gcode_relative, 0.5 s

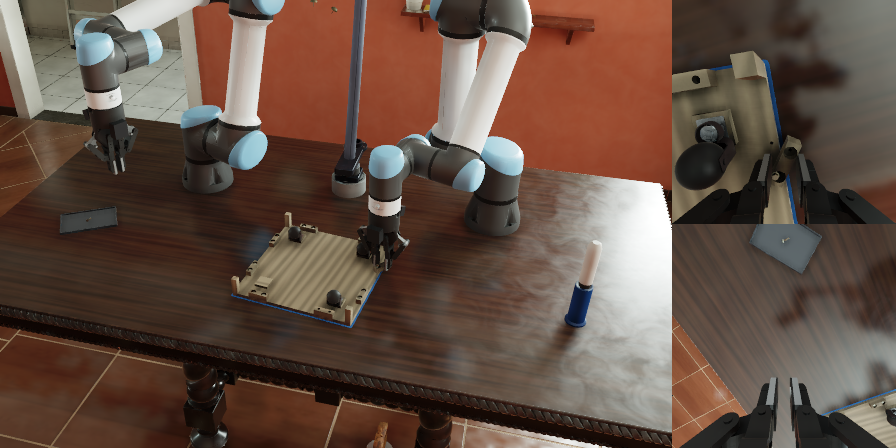R 465 -449 276, 0 0 -100, -87 50 0, 11. L 364 172 41, -1 1 -100, 28 96 0, 23. Camera 1724 401 1075, -80 -20 -56, -25 97 1

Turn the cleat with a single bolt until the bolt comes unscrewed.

T2 G91 G1 X-0.6 Y-0.1 Z0.9 A0.0 B0.0 C1.8 S18.8
